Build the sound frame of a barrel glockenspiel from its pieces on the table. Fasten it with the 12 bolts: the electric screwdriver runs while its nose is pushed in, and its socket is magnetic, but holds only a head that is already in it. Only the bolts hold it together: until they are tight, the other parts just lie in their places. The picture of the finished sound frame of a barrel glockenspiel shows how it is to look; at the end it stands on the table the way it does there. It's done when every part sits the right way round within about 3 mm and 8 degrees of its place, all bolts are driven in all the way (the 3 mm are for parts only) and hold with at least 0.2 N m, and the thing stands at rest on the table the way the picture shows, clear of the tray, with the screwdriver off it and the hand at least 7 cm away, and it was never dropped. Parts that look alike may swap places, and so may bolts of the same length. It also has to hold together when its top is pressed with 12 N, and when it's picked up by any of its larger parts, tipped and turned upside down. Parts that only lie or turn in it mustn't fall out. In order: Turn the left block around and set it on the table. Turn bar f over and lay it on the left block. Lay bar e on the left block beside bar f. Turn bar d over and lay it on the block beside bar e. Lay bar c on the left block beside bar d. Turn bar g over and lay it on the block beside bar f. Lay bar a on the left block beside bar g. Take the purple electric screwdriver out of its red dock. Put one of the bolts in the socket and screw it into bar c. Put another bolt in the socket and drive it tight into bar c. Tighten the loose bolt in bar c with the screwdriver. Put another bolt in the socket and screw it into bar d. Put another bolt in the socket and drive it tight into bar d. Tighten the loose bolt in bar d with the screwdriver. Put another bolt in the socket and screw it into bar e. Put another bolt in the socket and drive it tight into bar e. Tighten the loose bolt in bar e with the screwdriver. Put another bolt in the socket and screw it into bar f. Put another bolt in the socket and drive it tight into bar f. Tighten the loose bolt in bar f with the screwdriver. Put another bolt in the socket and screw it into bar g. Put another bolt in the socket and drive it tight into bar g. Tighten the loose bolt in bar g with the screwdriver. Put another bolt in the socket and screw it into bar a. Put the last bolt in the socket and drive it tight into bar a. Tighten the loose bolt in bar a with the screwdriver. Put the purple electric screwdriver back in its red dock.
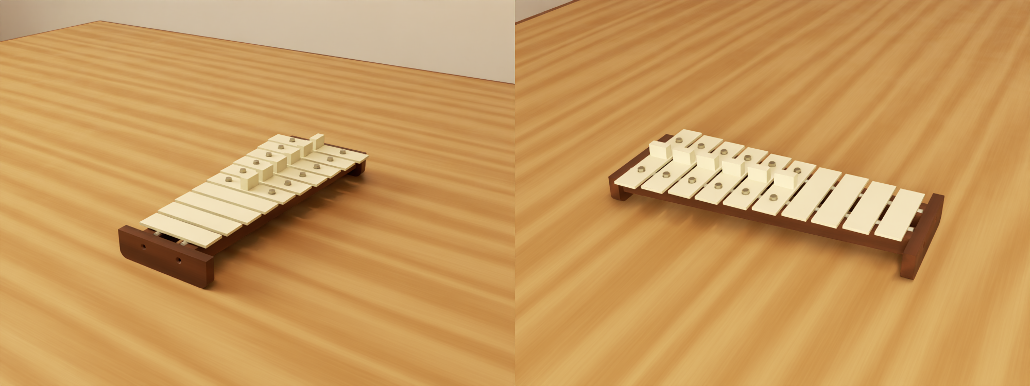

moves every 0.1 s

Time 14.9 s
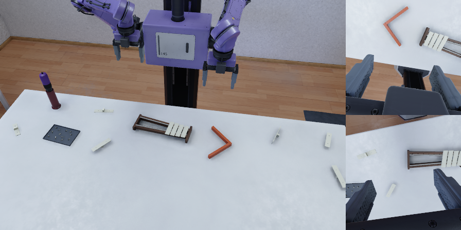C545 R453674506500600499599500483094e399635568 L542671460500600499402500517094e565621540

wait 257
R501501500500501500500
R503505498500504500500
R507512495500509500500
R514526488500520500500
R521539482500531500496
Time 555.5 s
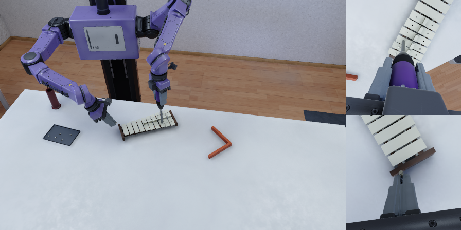C545 R431746478551586501501501400002e336694528 L485714483499600498441501581037e507637562

R574491504499500474500 L503500497
R561496503499500478500 L504499500
R544502502499500483500 L503500503
R524508501 L500500504
R511513501 L497500503
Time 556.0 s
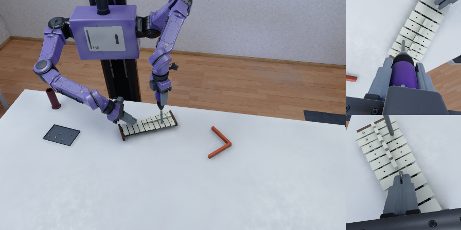C545 R454745480573568501502500400002e346704529 L486714483497600498441500581037e508638563

R503512500 L496500500
R501510500 L497500498
R500508500 L500500497
R500507500 L502500499
R500505500
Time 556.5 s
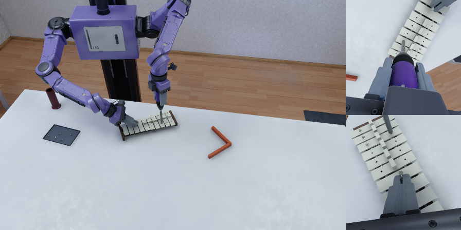C545 R455749480574567501502499400002e347707529 L485714483498600499441500581037e506638562

R501504500 L501500501
hold
L500500500
hold
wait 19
L500501500500500500490
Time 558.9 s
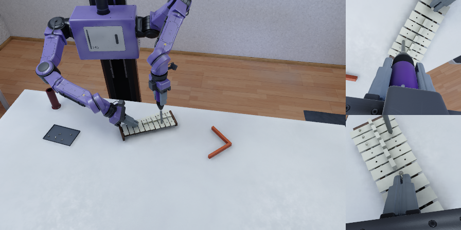C545 R455749480574567501502499400002e347707529 L485714483498600498441501581037e507638562

L500503500
L500506499
L501508499
L501508499
hold
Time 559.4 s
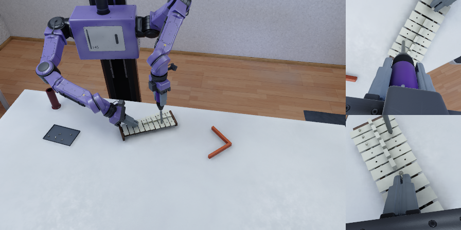C545 R455749480574567501502499400002e348707529 L485715483498600498441501581037e507638562

hold
hold
L501506500
hold
hold
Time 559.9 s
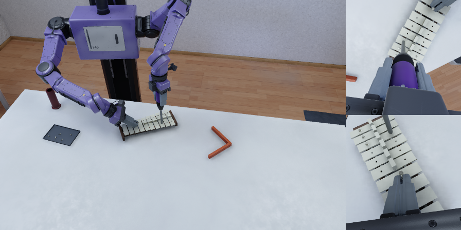C545 R455749480574567500502499400002e348707529 L485715484498600497441501581037e507638562

hold
hold
L501506499
hold
hold
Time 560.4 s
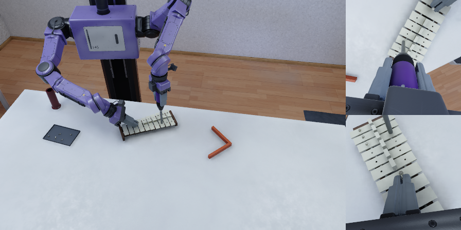C545 R455749480574567500502499400002e348707529 L485715484498600497441501581037e507638562

L501506499
hold
hold
hold
hold
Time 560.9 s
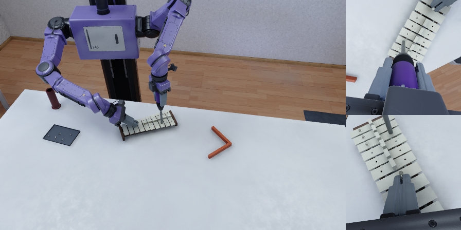C545 R455749480574567501502499400002e348707529 L485715483498600498441501581037e507638562

hold
hold
hold
hold
hold
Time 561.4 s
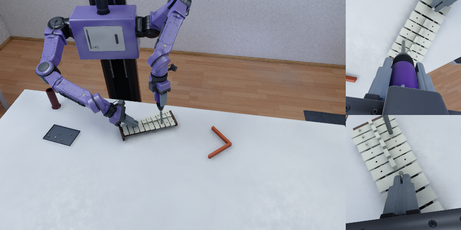C545 R455749480574567501502499400002e348707529 L485715483498600498441501581037e507638562

hold
hold
hold
hold
hold
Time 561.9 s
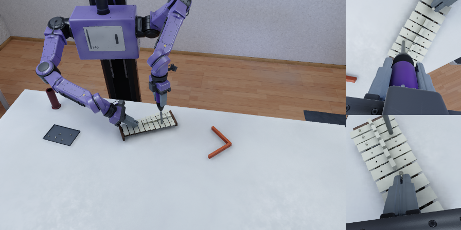C545 R455749480574567501502499400002e348707529 L485715483498600498441501581037e507638562

hold
hold
L501502500
L501500500
L501499500
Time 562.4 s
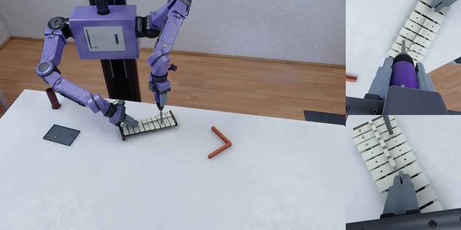C545 R455749480574567501502499400002e348707529 L485715483498600497441501581037e507638562

L501499500
hold
hold
hold
hold
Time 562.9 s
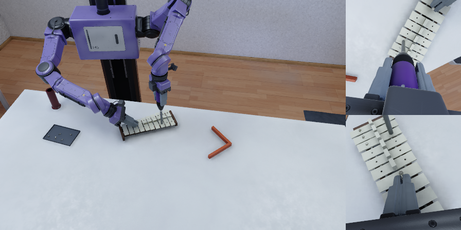C545 R455749480574567501502499400002e347707529 L485715483498600497441501581037e507638562

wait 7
L500498499
L500494499
L500488500
L500482500
L498483506
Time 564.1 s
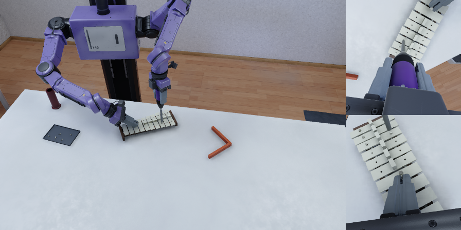C545 R455749480574567501502499400002e347707529 L485711484498600498441501581037e506637563

L495490513
L492495523
L489498531
L489500531e509493522
L491502525
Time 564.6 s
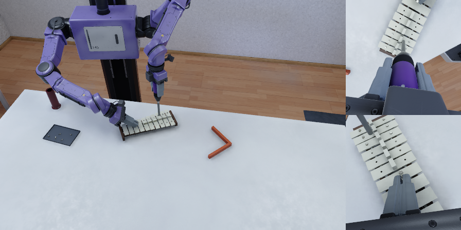C545 R455749480574567501502499400002e348707529 L481709494498600497441501581037e508633570

L495506516
L498509507
L500510503
L500508501
L500506500
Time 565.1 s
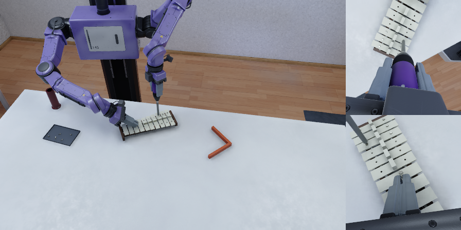C545 R455749480574567501502499400002e347707529 L480713497498600498441501581037e510633572

L500504500
L501503499
L502502499
L502502500
L501502502
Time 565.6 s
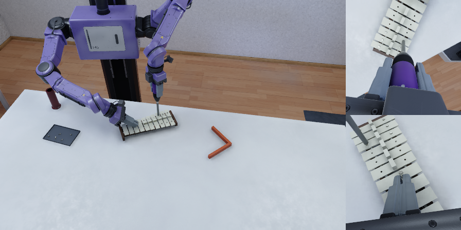C545 R455749480574567501502499400002e348707529 L481714497498600498441500581037e510634572

L499502502
L497502500
L497501497
L499501495
L502501496
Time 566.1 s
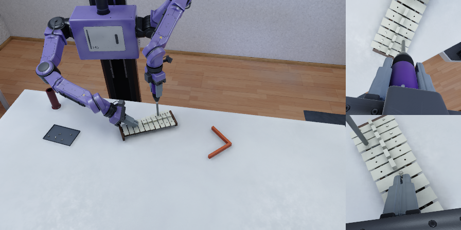C545 R455749480574567501502499400002e348707529 L480714497498600498441500581037e509633571

L504500498
L504498501
L502498503
L499499503
L497499501
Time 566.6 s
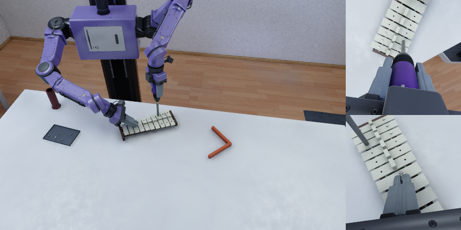C545 R455749480574567501502499400002e347707529 L480714497497600497441501581037e511634572

L497498499
L499498497
L501498497
L502499499
hold
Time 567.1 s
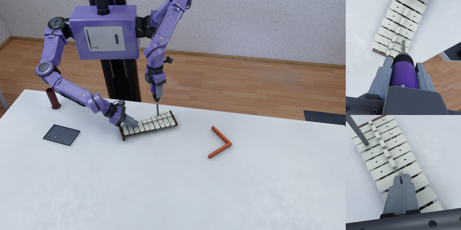C545 R455749480574567501502499400002e347707529 L480714496498600498441500581037e509634571

hold
hold
hold
hold
hold
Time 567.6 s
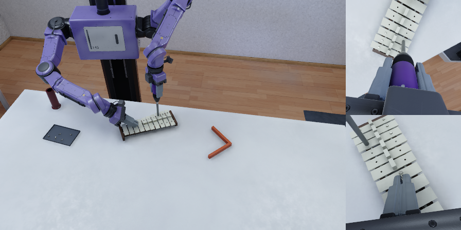C545 R455749480574567501502499400002e348707529 L480714497498600498441500581037e510634572

hold
hold
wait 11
L500502500
L500504500
L500506500
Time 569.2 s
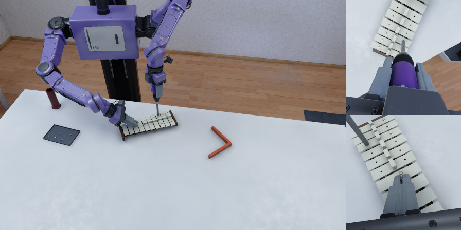C545 R455749480574567501502499400002e348707529 L480714497498600498441501581037e510633572

L501508500
L501508499
hold
hold
hold
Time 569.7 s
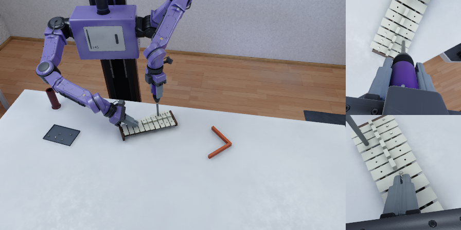C545 R455749480574567500502499400002e348707529 L480715497498600498441500581037e510634571

hold
hold
hold
hold
hold
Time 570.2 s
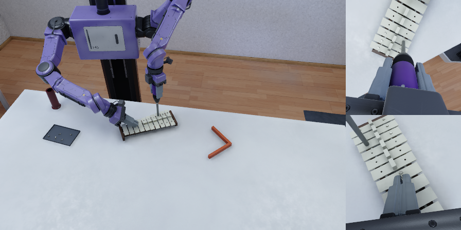C545 R455749480574567501502499400002e348707529 L480716497498600498441500581037e509634571

hold
hold
hold
hold
hold
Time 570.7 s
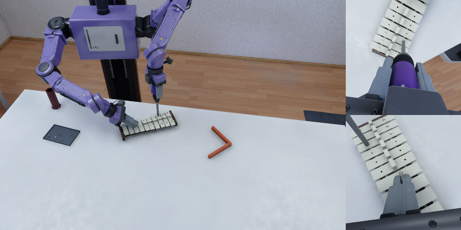C545 R455749480574567501502499400002e348707529 L480716497498600498441500581037e510634571

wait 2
L501503500
L501501500
L501499499
L501499499
L501499499
hold
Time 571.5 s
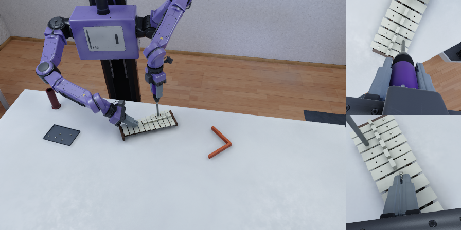C545 R455749480574567501502499400002e348707529 L480715497498600498441500581037e510634571

hold
hold
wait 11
L501497499
L500492498
L495483493500498502500
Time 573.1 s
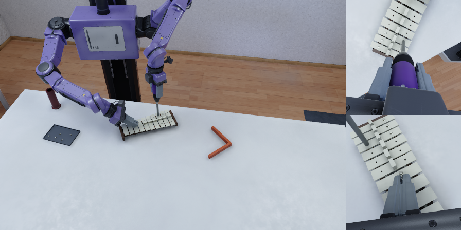C545 R455749480574567501502499400002e347707529 L480714496497600499441500581037e510634572

R500503500 L487473485500496505500
R499499499 L474471472500493511500
R497495498 L464473460500490517500e488510472
R486491496 L457475454501489520500
R475488494 L457477456501489520500
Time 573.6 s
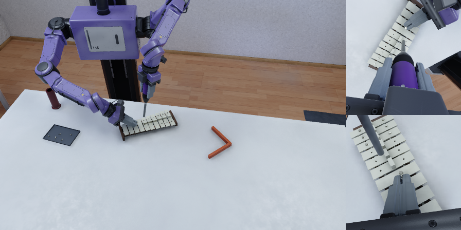C545 R453747479574567501502499400002e347706529 L469703483479598498433487573037e505635564

R470487495 L464485466501491515500
R472488496 L474494478500494510500
R482491498 L485502489500497505500
L494503496
R499497500 L498503499
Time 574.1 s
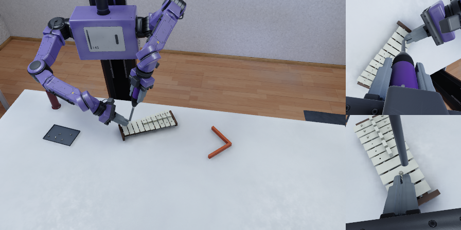C545 R444744477574567501502499400002e338705529 L460702475468595497430479569037e501639556

L500501501
R501498500
L500500501
hold
hold
L500499500
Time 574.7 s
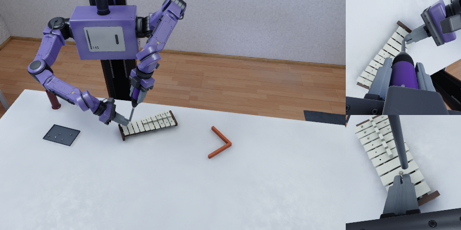C545 R445743477574567501502499400002e339704529 L460702475468595497430479569037e501639556

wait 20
L498498501
L497499502500500499500
L494499504500499497500
L493499506500499495500
L493499506500499495500
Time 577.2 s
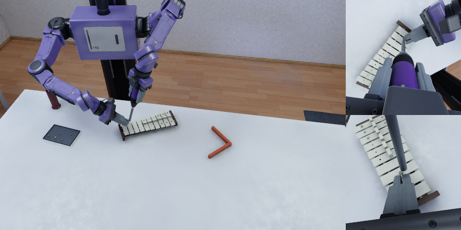C545 R445743477574567501502499400002e339704529 L458702476471596497429481568037e499638556

L494499506500500496500
R499498500 L496500504
L497500502
L499501500
R500500501 L500502500
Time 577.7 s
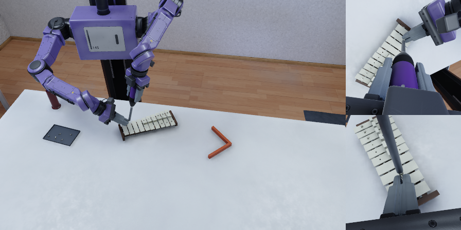C545 R445743477574567501502499400002e339704529 L457703477474597497429483568037e497636557

L500502501
L500501504
R501498501500500499500 L498500504
L495499502
L495499498
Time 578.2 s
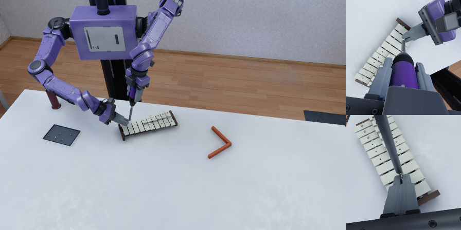C545 R445743477574568501502500400002e339704529 L457703478474597497429484568037e498636557

L497500495
L501501496
L504501499
L503501502
L501500504
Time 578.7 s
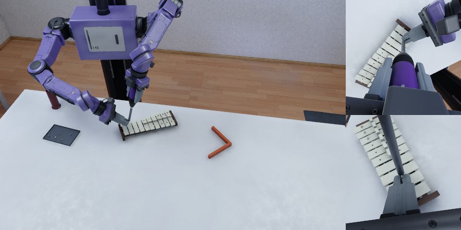C545 R445743477574567501502500400002e339704529 L457703477473596497429482568037e497637556

L499499504
R499499500 L497499502
L497499500
L498499498
L500500499
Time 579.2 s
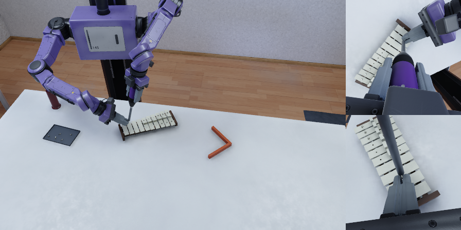C545 R445743477574567501502500400002e339705529 L456703477474597497429483568037e497636557

L500500500500501500500
L500499501498508500500
L499499502496517500500
L499499502493528500500
L499499501491536500500
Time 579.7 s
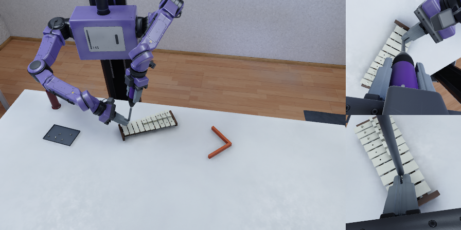C545 R445743477574567501502500400001e339705529 L456703477474597497440486579037e498637556

L499499501490541500500e515513495
L500499501489544500500
L500500501489544500500
L500500501489544500500
L500500500489544500500
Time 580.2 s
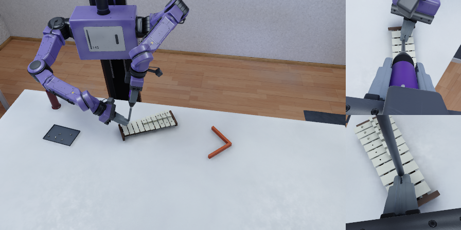C545 R445743477574567501502499400001e339704529 L456703477473596498497501600037e504643555

L500499500490542500500
L500499500492533500500
L500499500494521501500
L500499501497511501500
hold
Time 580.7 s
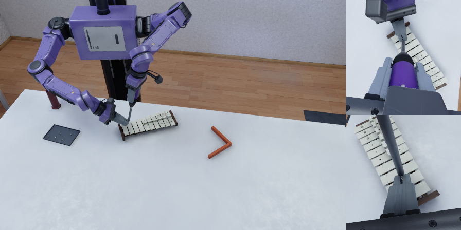C545 R445743477574567501502499400002e339704529 L456703477473596500540511591037e507646553

hold
L499499501500500500500
hold
hold
hold
hold
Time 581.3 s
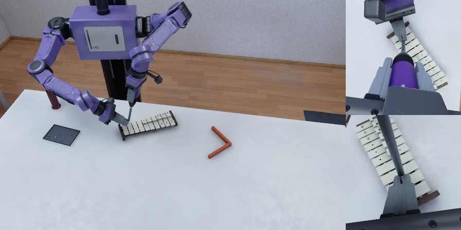C545 R445743477574567501502500400002e339704529 L456703477473596500541512591037e507646553

hold
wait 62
R500500500500500500515
R500500500500500500507
hold
hold
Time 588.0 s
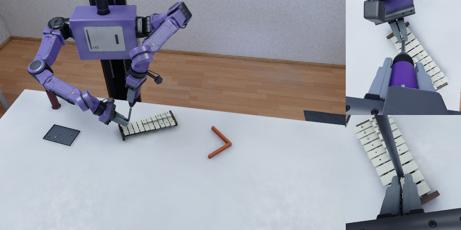C545 R445743477574567501502500400007e339704529 L456704477473596500541512591037e507646553

R499500501 L500498500
R495498500
R489497500501501501500
R474498499502502506500 L502499502500499499500
R458500498504504512500 L505500506500498498500
R441505497506507519500 L515501518501494493500
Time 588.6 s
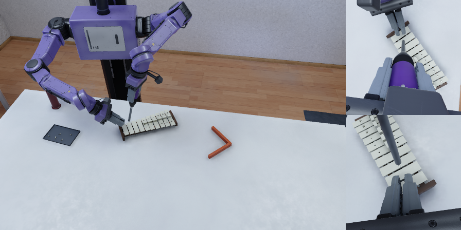C545 R438743477570571501500502400007e334702529 L456704477474597500540511591037e507646554

R431508496507509523500 L526502529502491488500e513488522
R425510497508511526500 L535504538503488483500
R422510498507512528500 L538506540503487482500
R421510498507513528500 L532510532502489486500
R421510498506513528500 L523513521
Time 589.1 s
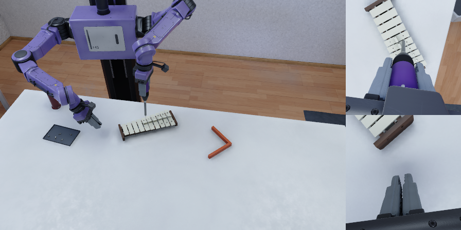C545 R408746475542591500482508402007e323690531 L469706491494600499527502596037e512640564

R420509496504513528500 L514513510501497496500
R421508496503513528500 L508512504
R429509497502512525500e489484506 L504507502
R441511498502511521500 L502504501
R461515500501507514500
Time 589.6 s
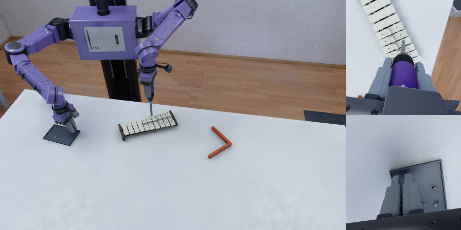C545 R378750474507600500463502407007e316682534 L473711493497600500524501597037e514642566

R479516500500504509500 L501500500
R492514500
R497509500500500502500
hold
L500498501
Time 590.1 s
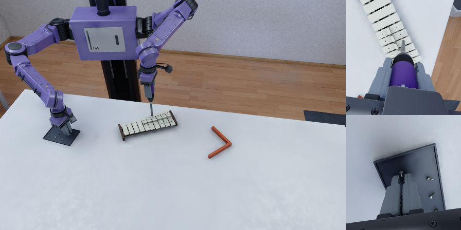C545 R372755474500600500460500408007e317683534 L473711493497600500524501597037e514642566

R500500501
hold
hold
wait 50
L500499501500500500506
hold
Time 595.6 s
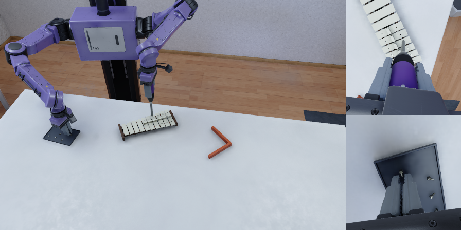C545 R372755474500600500460500408007e317683534 L473711493497600500524501597037e514642566

R499502500 L502500501
R499503501 L503500501
R499505501 L504500500
R499505501500499500500 L503500500
R499505501 L502500500
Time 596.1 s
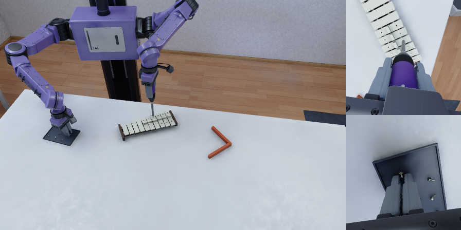C545 R372757474500600500461500408007e316684534 L474712493497600500524501597037e515642566

R499505500 L501501501
L500501501
R500502500 L501501500
L502500500
L502500501
